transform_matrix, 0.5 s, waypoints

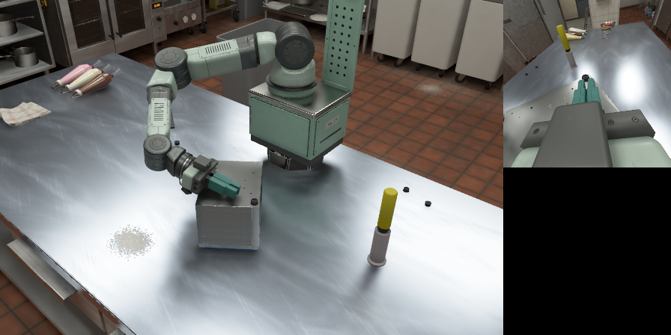R 454 139 176, -26 94 -23, 96 27 -1, 6. Camera 1136 790 892, -62 -54 -57, -66 75 0
matrix: -0.056 0.964 -0.262 0.454 0.222 0.267 0.938 0.139 0.973 -0.005 -0.229 0.176; gripper: 0.006

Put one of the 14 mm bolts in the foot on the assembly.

matrix: -0.193 0.964 -0.183 0.443 0.715 0.266 0.646 0.167 0.671 -0.006 -0.741 0.207; gripper: 0.000
